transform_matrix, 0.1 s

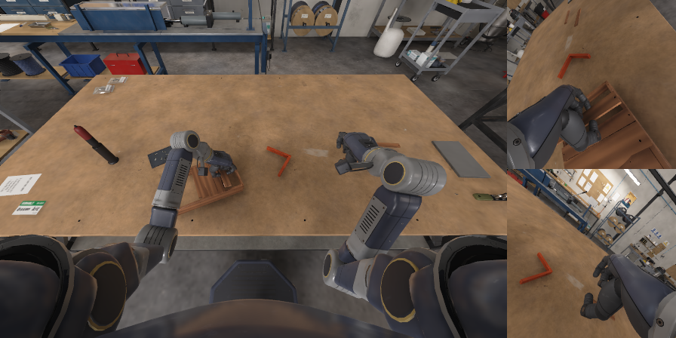R 449 -271 254, 34 0 -94, 94 0 34, 21, tips 17 22 106, 17 73 108, 6 43 74, -10 40 66, -21 39 60. L 495 127 67, -5 12 -99, -38 92 13, 10, tips 17 -30 106, 18 -64 107, 6 -45 63, -10 -43 56, -22 -42 51. Base. Head 0 55. Camera 105 0 669, 57 0 -82, 0 -100 0
right matrix: 0.000 0.939 0.343 0.449 1.000 -0.001 0.003 -0.271 0.004 0.343 -0.939 0.254; gripper: 0.021; thumb: 0.017 0.022 0.106; index: 0.017 0.073 0.108; middle: 0.006 0.043 0.074; ring: -0.010 0.040 0.066; little: -0.021 0.039 0.060
left matrix: -0.924 -0.379 -0.051 0.495 -0.382 0.916 0.124 0.127 0.000 0.134 -0.991 0.067; gripper: 0.010; thumb: 0.017 -0.030 0.106; index: 0.018 -0.064 0.107; middle: 0.006 -0.045 0.063; ring: -0.010 -0.043 0.056; little: -0.022 -0.042 0.051
base: 0.000 0.000 0.000
head: -0.001 0.958

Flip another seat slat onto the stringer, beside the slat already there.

right index: 0.016 0.073 0.107; ring: -0.010 0.040 0.065; little: -0.021 0.039 0.059
left matrix: -0.924 -0.380 -0.047 0.495 -0.382 0.916 0.124 0.128 -0.004 0.133 -0.991 0.065; gripper: 0.000; thumb: 0.018 -0.041 0.101; index: 0.020 -0.054 0.102; middle: 0.006 -0.045 0.062; ring: -0.011 -0.044 0.055; little: -0.021 -0.041 0.051
base: 0.000 0.000 -0.001
